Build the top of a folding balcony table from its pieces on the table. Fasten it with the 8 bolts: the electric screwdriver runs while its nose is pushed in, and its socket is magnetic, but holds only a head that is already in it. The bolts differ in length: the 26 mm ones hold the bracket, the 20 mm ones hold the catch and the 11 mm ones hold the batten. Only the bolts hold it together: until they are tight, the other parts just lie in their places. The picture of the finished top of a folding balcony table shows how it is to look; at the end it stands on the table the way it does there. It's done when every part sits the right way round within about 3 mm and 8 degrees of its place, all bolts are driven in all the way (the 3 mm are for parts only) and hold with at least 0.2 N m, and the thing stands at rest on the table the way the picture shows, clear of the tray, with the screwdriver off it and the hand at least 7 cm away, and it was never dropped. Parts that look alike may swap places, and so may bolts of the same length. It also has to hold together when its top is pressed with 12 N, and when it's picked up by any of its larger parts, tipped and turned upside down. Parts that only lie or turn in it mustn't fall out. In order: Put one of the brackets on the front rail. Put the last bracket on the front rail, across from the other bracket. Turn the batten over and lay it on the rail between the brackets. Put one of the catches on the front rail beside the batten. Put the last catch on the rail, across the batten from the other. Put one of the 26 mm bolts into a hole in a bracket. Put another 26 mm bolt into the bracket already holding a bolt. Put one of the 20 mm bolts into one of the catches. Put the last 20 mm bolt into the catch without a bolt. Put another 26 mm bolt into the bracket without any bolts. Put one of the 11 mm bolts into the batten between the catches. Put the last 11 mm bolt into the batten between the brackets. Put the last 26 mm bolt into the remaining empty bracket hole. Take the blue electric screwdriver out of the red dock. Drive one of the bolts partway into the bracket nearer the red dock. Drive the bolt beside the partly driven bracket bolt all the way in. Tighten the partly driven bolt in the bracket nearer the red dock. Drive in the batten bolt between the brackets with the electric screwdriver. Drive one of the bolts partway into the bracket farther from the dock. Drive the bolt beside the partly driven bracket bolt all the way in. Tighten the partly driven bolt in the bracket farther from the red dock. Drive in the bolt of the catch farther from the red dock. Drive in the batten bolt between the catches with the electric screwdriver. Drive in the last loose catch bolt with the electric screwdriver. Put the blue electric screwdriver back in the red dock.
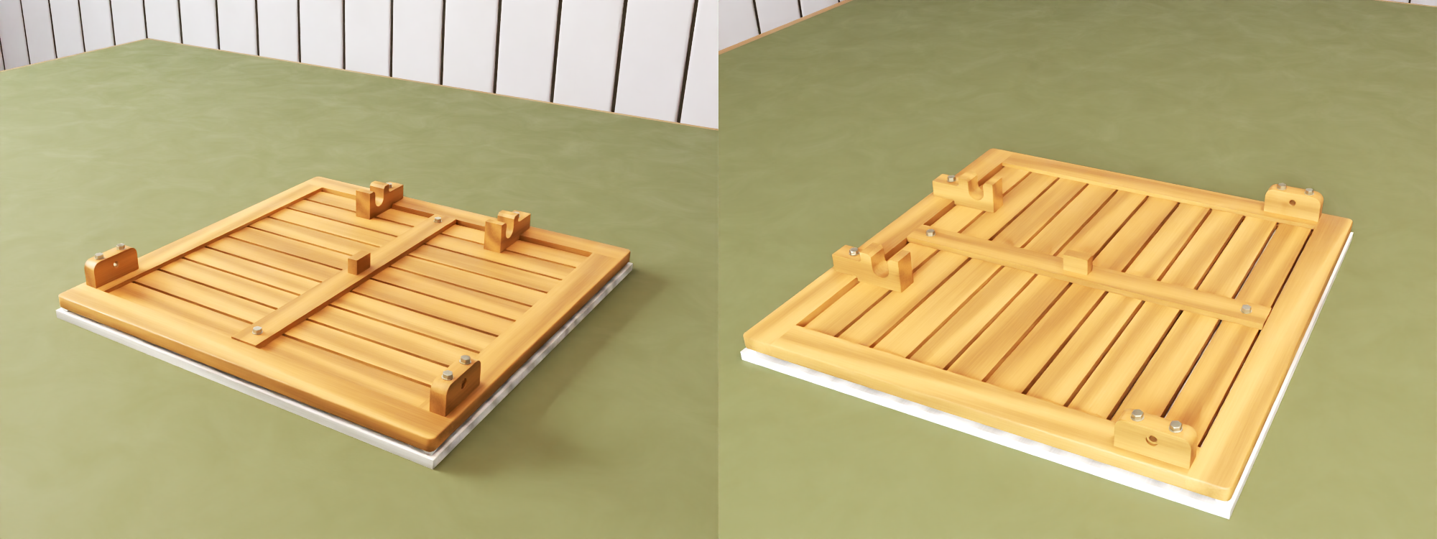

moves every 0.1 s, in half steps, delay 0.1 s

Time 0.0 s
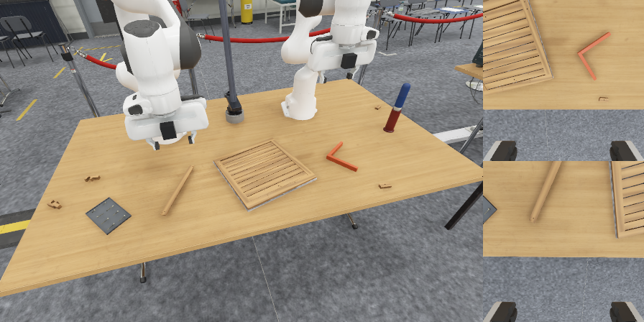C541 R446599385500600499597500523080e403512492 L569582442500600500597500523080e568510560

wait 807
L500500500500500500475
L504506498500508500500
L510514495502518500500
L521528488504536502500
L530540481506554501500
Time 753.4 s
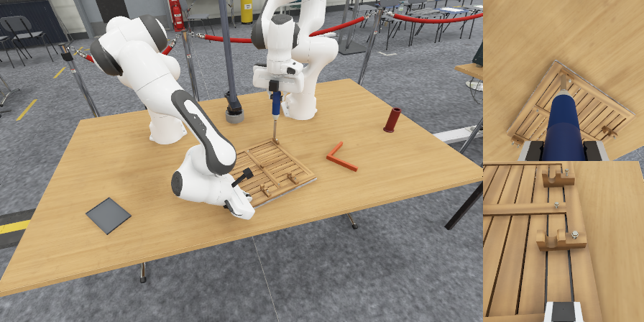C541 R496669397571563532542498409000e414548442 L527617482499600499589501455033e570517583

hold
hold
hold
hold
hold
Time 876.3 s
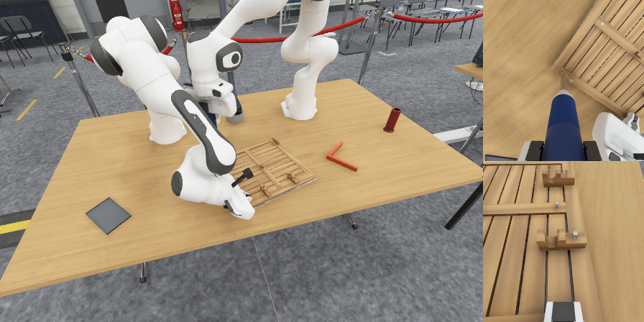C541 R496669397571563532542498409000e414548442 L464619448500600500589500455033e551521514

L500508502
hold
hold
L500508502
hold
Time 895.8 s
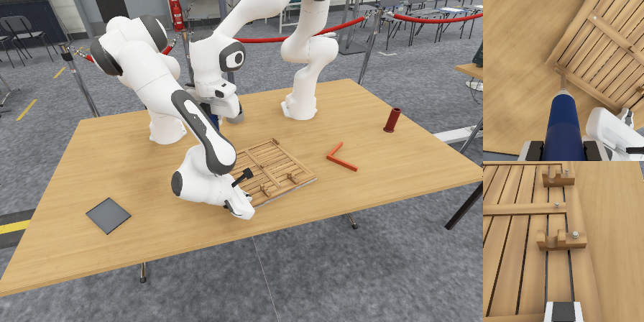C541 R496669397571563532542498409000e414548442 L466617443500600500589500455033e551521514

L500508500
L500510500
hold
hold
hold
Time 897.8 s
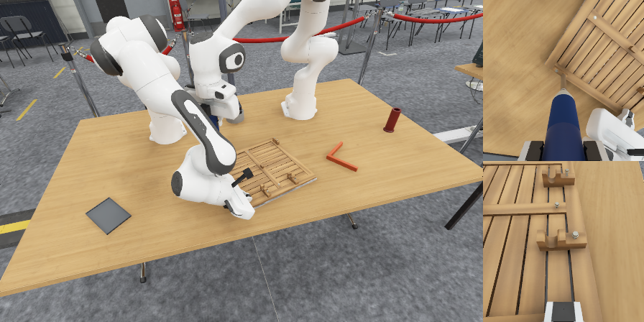C541 R496669397571563532542498409000e414548442 L466618443500600500589500455033e551521513

hold
hold
L502508500
hold
hold
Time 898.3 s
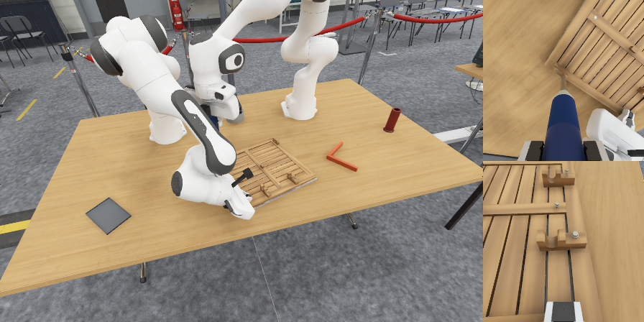C541 R496669397571563532542498409000e414548442 L466619443500600500589500455033e551521513

L502508502
hold
hold
hold
hold
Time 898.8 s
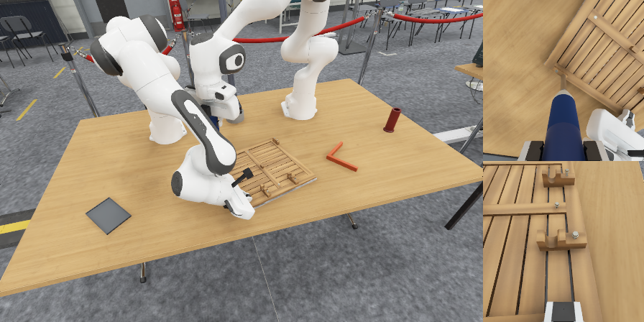C541 R496669397571563532542498409000e414548442 L466619443500600500589500455033e551521513

L502508500
hold
hold
L500508500
hold
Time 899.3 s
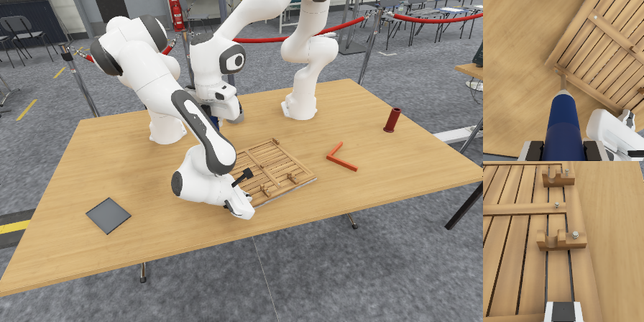C541 R496669397571563532542498409000e414548442 L466619443500600500589500455033e551521513

hold
hold
hold
hold
L502508500
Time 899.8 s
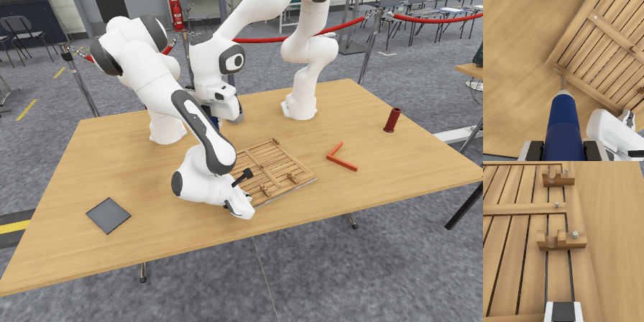C541 R496669397571563532542498409000e414548442 L466619443500600500589500455033e551521513

hold
hold
hold
hold
hold
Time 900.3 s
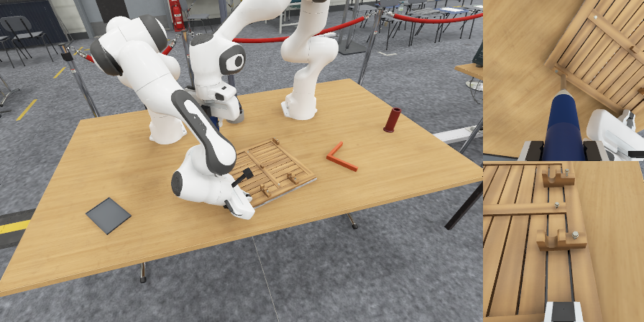C541 R496669397571563532542498409000e414548442 L466619443500600500589500455033e551521512

hold
hold
hold
hold
hold
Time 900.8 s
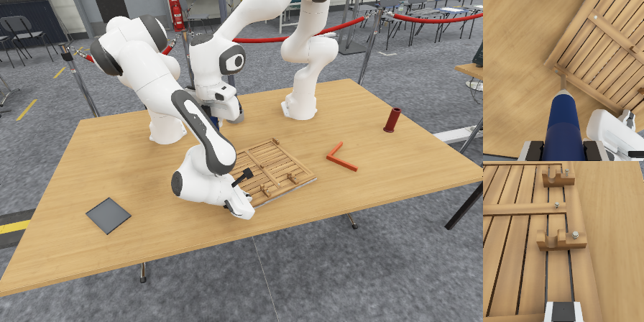C541 R496669397571563532542498409000e414548442 L466619443500600500589500455033e551521513

hold
hold
hold
hold
hold
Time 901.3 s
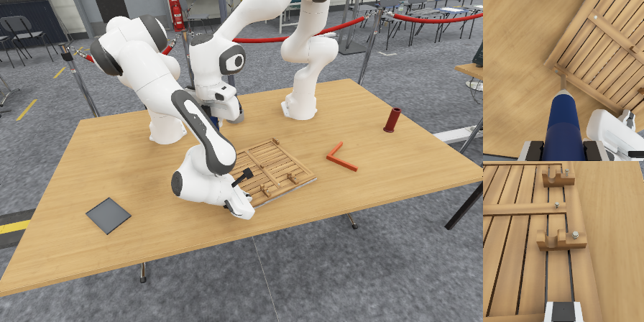C541 R496669397571563532542498409000e414548442 L466619443500600500589500455033e551521513

hold
hold
hold
hold
hold
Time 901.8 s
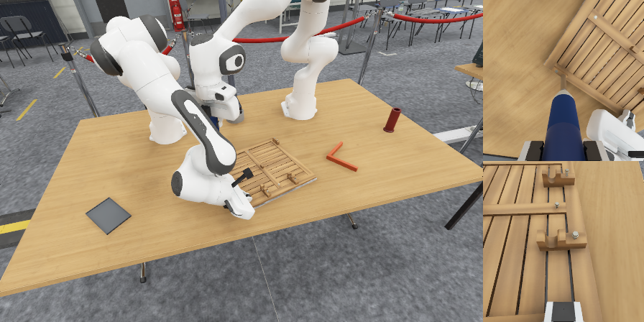C541 R496669397571563532542498409000e414548442 L466619443500600500589500455033e551521513

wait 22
L502504502
L502502502
L502498502
L500494500
L500486500
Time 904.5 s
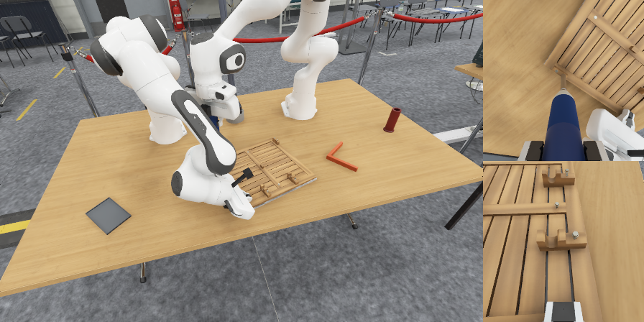C541 R496669397571563532542498409000e414548442 L466619443500600500589500455033e551521513

L502474498
L509466491
L520468480
L538478462
L557488444
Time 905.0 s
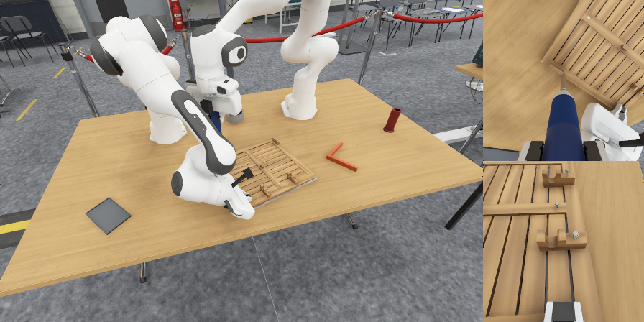C541 R496669397571563532542498409000e414548442 L469613441500600500589500455033e553520515

L573494430
L579492428
L579492426
L579494424e526508475
L577496424
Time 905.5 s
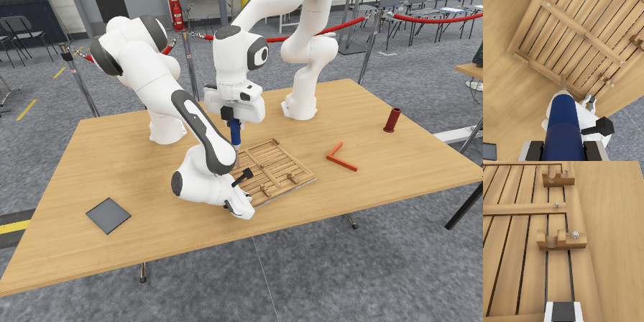C541 R496669397571563532542498409000e414548442 L488611423500600500589500455033e557520512

L575496426
L570498433
L562500437
L549506449
L542512460
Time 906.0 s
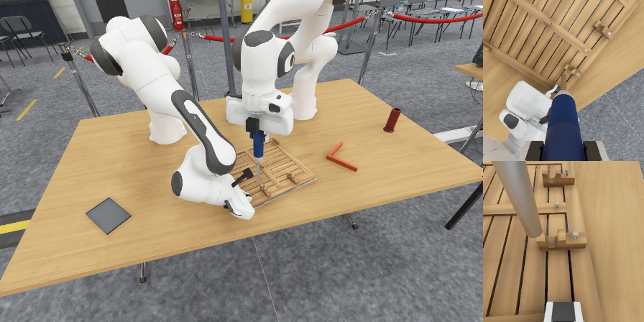C541 R496669397571563532542498409000e414548442 L506611405500600500589501455033e562524505

L529512473
L518508482
L507504493
hold
L500498500
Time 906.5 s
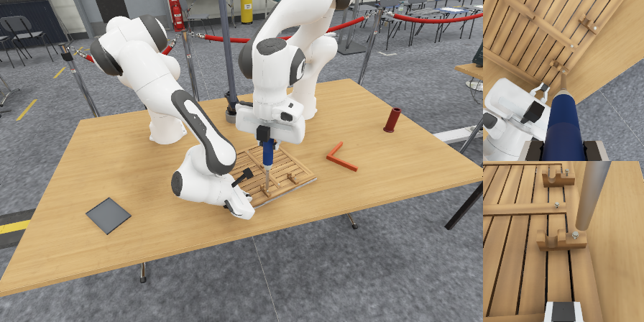C541 R496669397571563532542498409000e414548442 L511614399500600500589500455033e564526501

hold
hold
L500498500
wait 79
L500502500
L502506502
L502512504
L505514506
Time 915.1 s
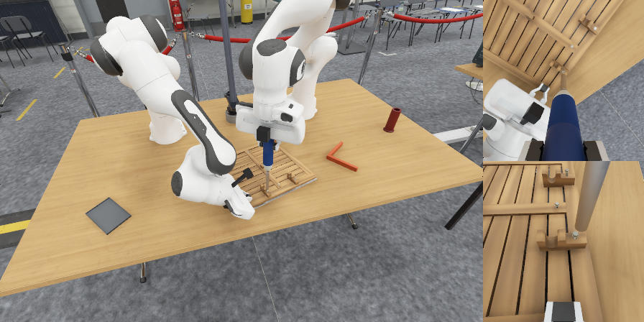C541 R496669397571563532542498409000e414548442 L512615400500600500589500455033e564526501

L502514504
L502510502
L500508502
L500508502
L500508500
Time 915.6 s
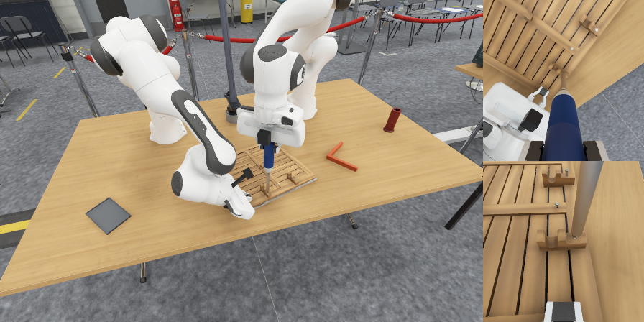C541 R496669397571563532542498409000e414548442 L512618401500600500589500455033e564526501

L500508500
L500508500
hold
L500508500
hold
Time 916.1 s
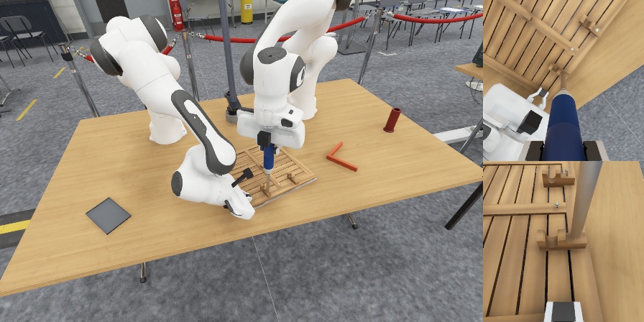C541 R496669397571563532542498409000e414548442 L512619400500600500589500455033e564527500

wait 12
L500504500
L500506500
L500510500
hold
hold
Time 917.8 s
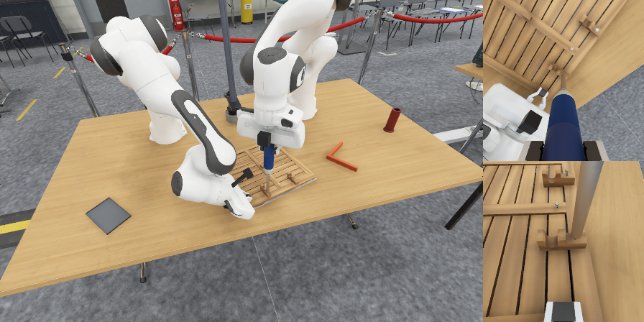C541 R496669397571563532542498409000e414548442 L512619400500600500589500455033e564527500

L502508502
hold
L500510502
L500510500
hold
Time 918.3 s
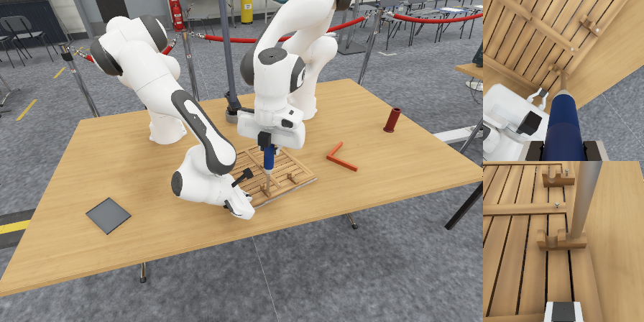C541 R496669397571563532542498409000e414548442 L512619401500600500589500455033e564527500

hold
hold
L500510502
hold
hold
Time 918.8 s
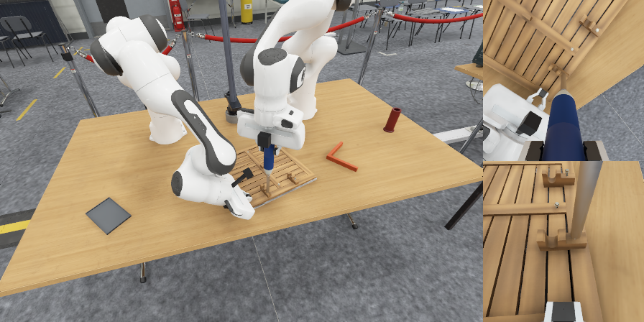C541 R496669397571563532542498409000e414548442 L512620400500600501589500455033e564527500

hold
hold
hold
L500510500
hold
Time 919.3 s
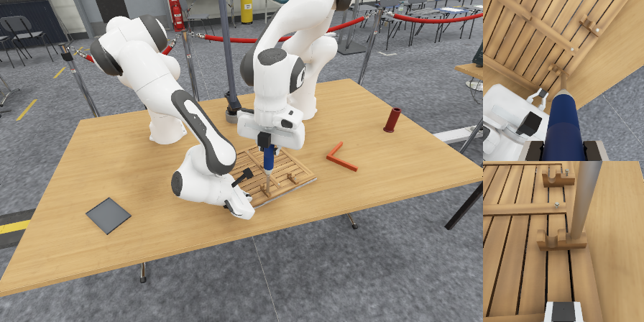C541 R496669397571563532542498409000e414548442 L512620401500600500589500455033e564527500

hold
hold
hold
hold
L500510502
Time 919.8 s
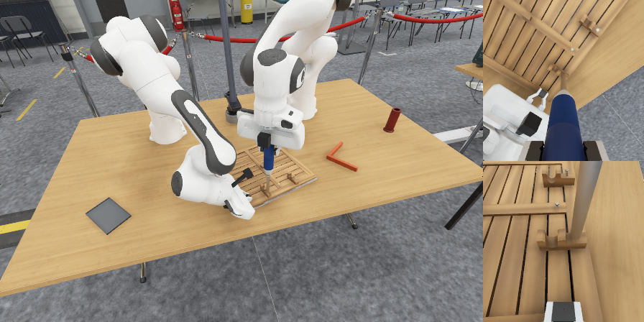C541 R496669397571563532542498409000e414548442 L512620400500600501589500455033e564527500

hold
hold
hold
hold
hold
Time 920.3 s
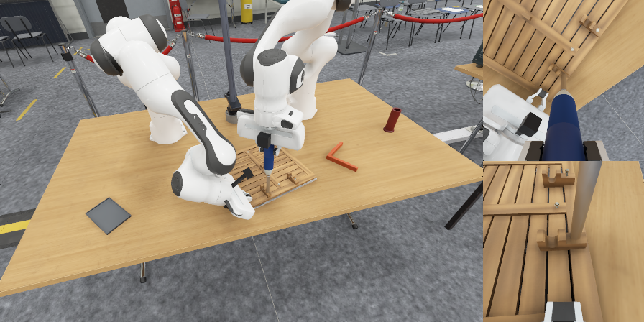C541 R496669397571563532542498409000e414548442 L512620401500600500589500455033e564527500

L500510500
hold
hold
hold
hold
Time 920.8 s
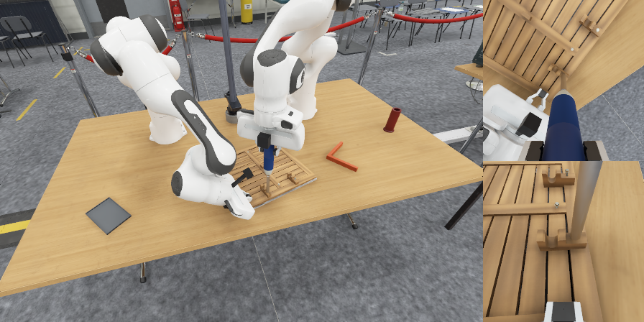C541 R496669397571563532542498409000e414548442 L512620400500600500589500455033e564527500

hold
L500510502
hold
hold
hold
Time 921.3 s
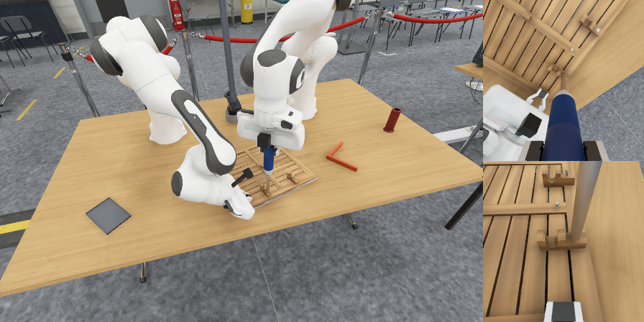C541 R496669397571563532542498409000e414548442 L512620401500600500589500455033e564527500

L502510500
hold
hold
hold
hold
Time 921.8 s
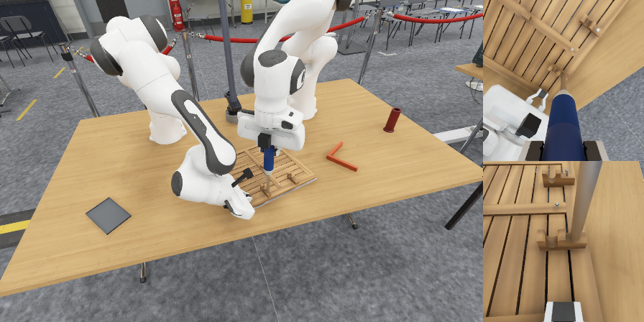C541 R496669397571563532542498409000e414548442 L512621401500600500589500455033e564527500

hold
hold
hold
hold
L500510500
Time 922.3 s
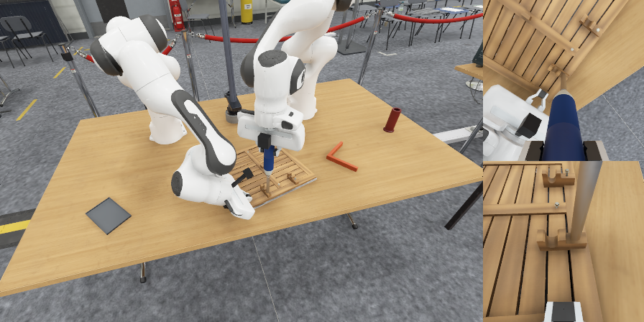C541 R496669397571563532542498409000e414548442 L512621401500600500589500455033e564527500

hold
hold
hold
hold
hold
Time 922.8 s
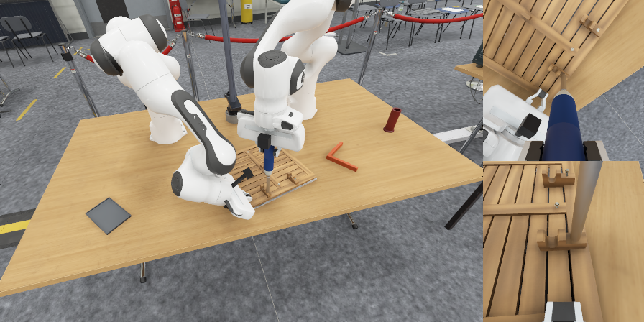C541 R496669397571563532542498409000e414548442 L512621400500600500589500455033e564527499

hold
hold
hold
hold
hold
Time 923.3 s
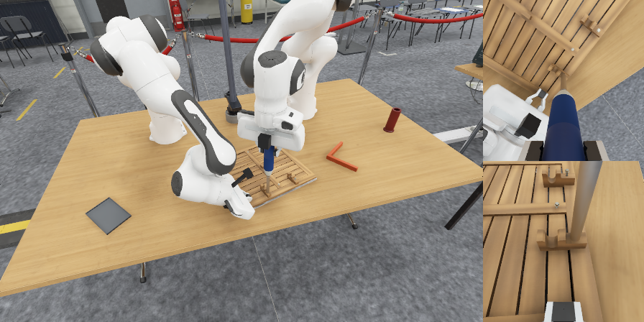C541 R496669397571563532542498409000e414548442 L512621400500600500590500456033e564527499

hold
hold
hold
hold
hold
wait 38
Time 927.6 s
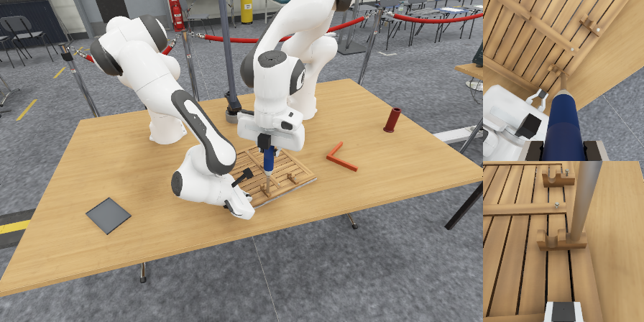C541 R496669397571563532542498409000e414548442 L512621400500600500589500455033e564527499

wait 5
L502506500
L502500500
L500496502
L498490502
L498482502
L504470504
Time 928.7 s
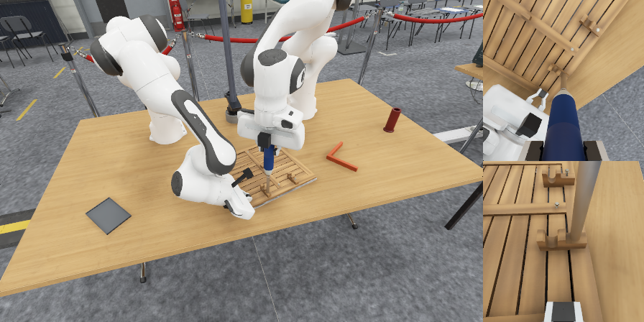C541 R496669397571563532542498409000e414548442 L512620401500600500589500455033e564527500

L511466509
L526474521
L540486534
L544498538
L536510537
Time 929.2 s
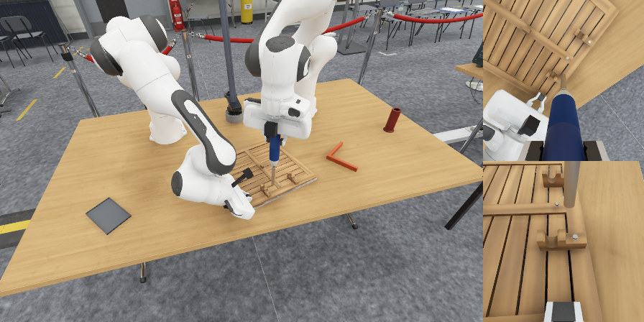C541 R496669397571563532542498409000e414548442 L518614406500600500589500455033e566522507

L525514526
L516510515
L507504505
hold
hold
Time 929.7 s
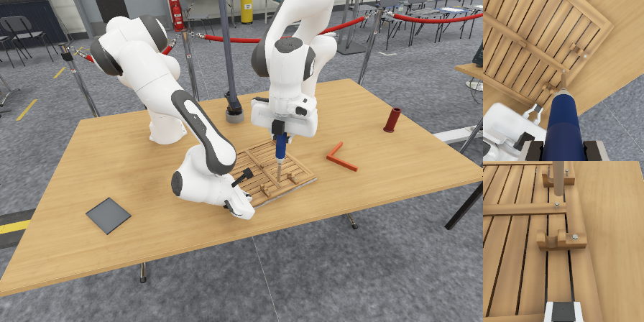C541 R496669397571563532542498409000e414548442 L523617411500600500589500455033e567519512

hold
hold
hold
hold
hold
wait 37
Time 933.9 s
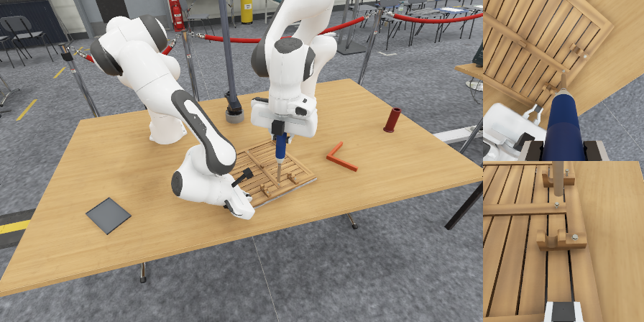C541 R496669397571563532542498409000e414548442 L523617411500600500589500455033e567519512

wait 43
L500502502
L500508504
L503514506
L505514506
L504512504
L502510502
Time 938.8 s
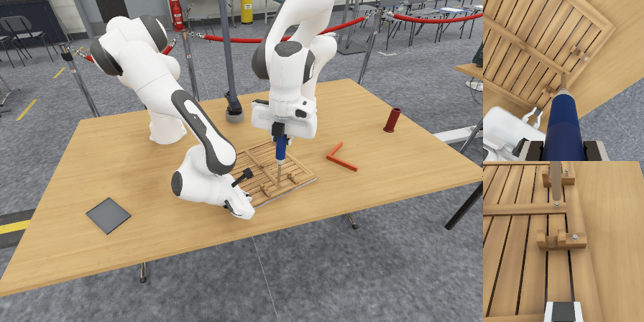C541 R496669397571563532542498409000e414548442 L523620412500600500589500455033e567519512

L500510500
L500508500
L500506500
L500508500
L500510500
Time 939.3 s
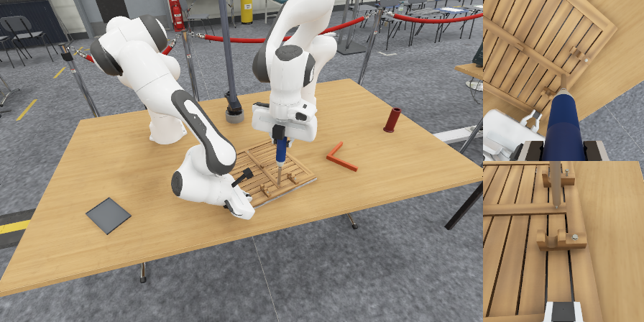C541 R496669397571563532542498409000e414548442 L524622412500600500589500455033e567520511

L500510502
hold
L500508502
hold
hold
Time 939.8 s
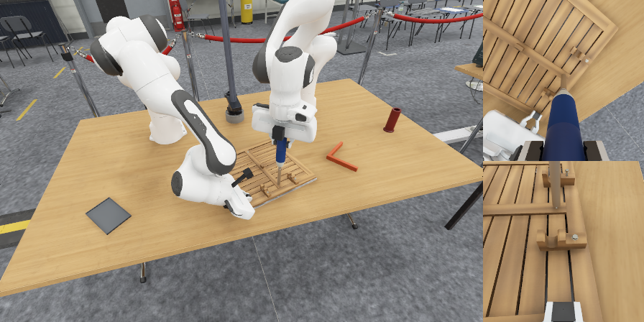C541 R496669397571563532542498409000e414548442 L524623412500600500589500455033e567520510

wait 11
L502506502
L502508502
hold
L500508502
L500508502
hold
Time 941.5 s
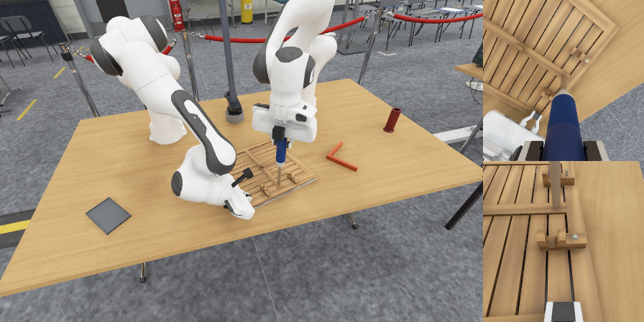C541 R496669397571563532542498409000e414548442 L524623412499600500589500455033e567520511

L500508500
hold
L502510500
L502510502
hold
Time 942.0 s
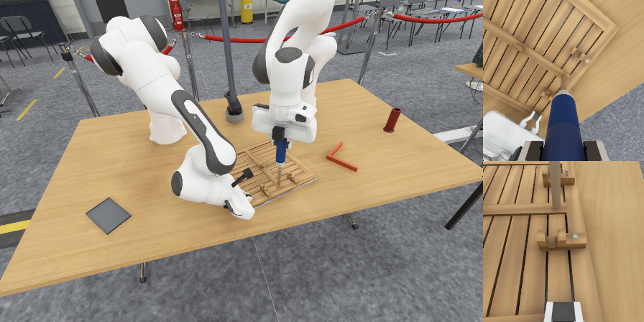C541 R496669397571563532542498409000e414548442 L524623412500600500589501455033e567520510

hold
hold
hold
hold
L500510502
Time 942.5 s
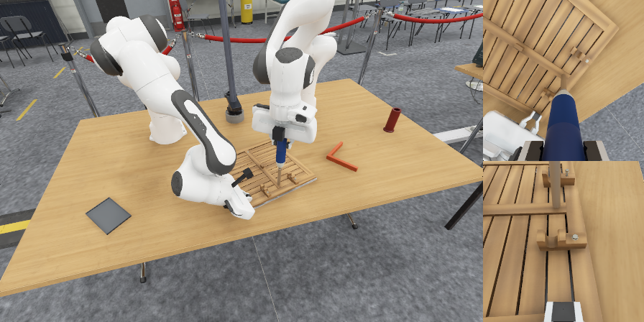C541 R496669397571563532542498409000e414548442 L524623412499600500589501455033e567520510

hold
hold
hold
hold
hold
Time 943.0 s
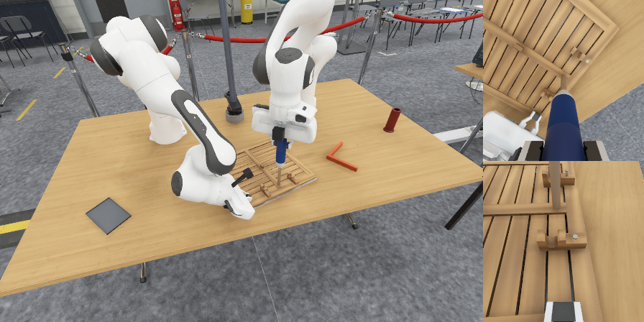C541 R496669397571563532542498409000e414548442 L524623412500600500589500455033e567520510

hold
hold
hold
hold
hold
